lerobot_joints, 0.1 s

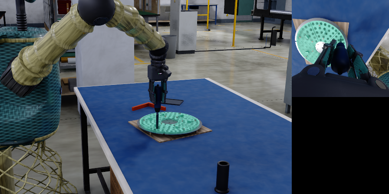R joints 137 39 45 119 -62 -65 -40, 632 -161 178, 0 2 -100, -99 -15 -1, 34. Torso joints 513. Base. Camera 370 -1765 646, 12 95 -27, 99 -13 0
{"j1.pos": 137.0, "j2.pos": 39.1, "j3.pos": 44.9, "j4.pos": 118.6, "j5.pos": -62.0, "j6.pos": -64.9, "j7.pos": -39.8, "grip.pos": 30, "t1.pos": 512.8, "forward.pos": 0.0, "left.pos": 0.0, "turn_left.pos": 0.0}

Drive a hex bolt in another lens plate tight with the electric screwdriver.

{"j1.pos": 136.8, "j2.pos": 39.0, "j3.pos": 44.7, "j4.pos": 118.6, "j5.pos": -62.3, "j6.pos": -64.6, "j7.pos": -39.8, "grip.pos": 21, "t1.pos": 512.6, "forward.pos": 0.0, "left.pos": 0.0, "turn_left.pos": 0.0}
